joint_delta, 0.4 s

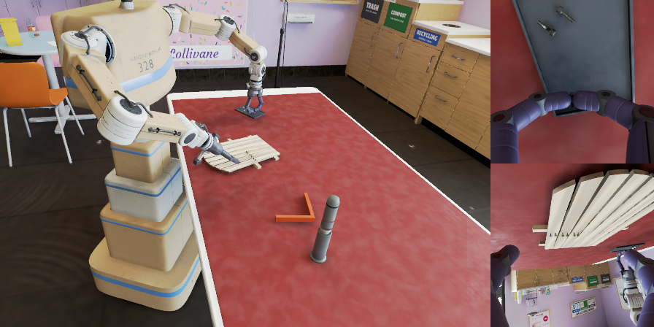R joints 71 40 -107 106 -15 -8 -9, 392 -57 107, 24 72 -65, -87 45 18, 110, tips 0 -64 146, 0 63 147. L joints 76 57 -109 67 -58 4 -25, 373 514 18, 0 0 -100, 62 79 0, 1, tips 0 9 130, 0 -9 131. Torso joints 528. Base. Camera 693 -1058 758, -18 81 -56, 97 25 6

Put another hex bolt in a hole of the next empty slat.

Rt500500500i500500500 L480533542560519484602499t500496498i500507496 B500500500
